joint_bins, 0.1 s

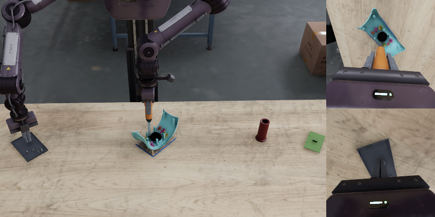R joints 56 57 -95 59 -50 0 63, 456 -475 32, 3 0 -100, -50 86 -1, 2. L joints 98 14 -124 96 -57 4 81, 443 44 189, 0 -1 -100, 100 0 0, 35. Torso joints 856. Base. Camera 1567 87 1176, -75 1 -66, 1 100 0

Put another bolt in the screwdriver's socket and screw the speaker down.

127 138 126 150 141 121 111 0 127 128 128 127 128 128 127 0 128 128 128 128
